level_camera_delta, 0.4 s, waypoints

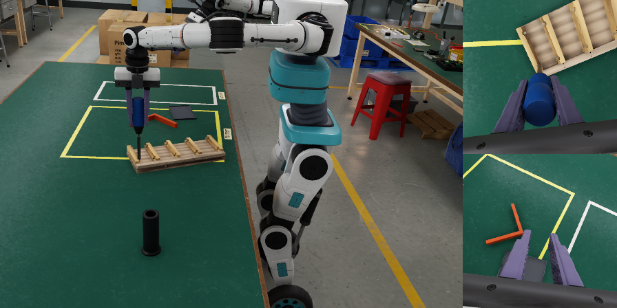R -195 460 1770, -58 76 -28, -42 0 91, 30. L -248 557 1259, -1 100 0, 98 1 17, 35. Base. Camera 724, 3 46 89, 100 -7 0

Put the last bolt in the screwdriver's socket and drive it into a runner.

R499500500500498500500 L500506500500500499465 B500500500
